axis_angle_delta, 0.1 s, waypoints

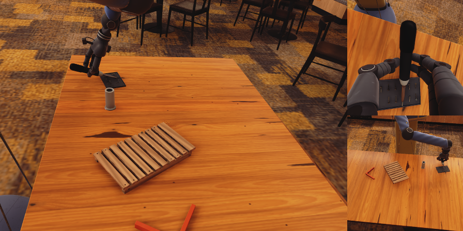R 586 251 62, -36 16 -92, 17 98 10, 22, tips 0 -22 175, 15 22 177, -15 22 177. Base. Camera 275 -962 708, 46 67 -58, 86 -50 10

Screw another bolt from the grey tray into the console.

position: -1.4 0.2 0.5; rotation: -0.91 0.16 0.38 2.7; gripper: 0.7; thumb: 0.0 1.9 -0.8; index: 0.0 -1.5 -0.5; middle: 0.0 -1.5 -0.5
base: 0.0 0.0 0.0
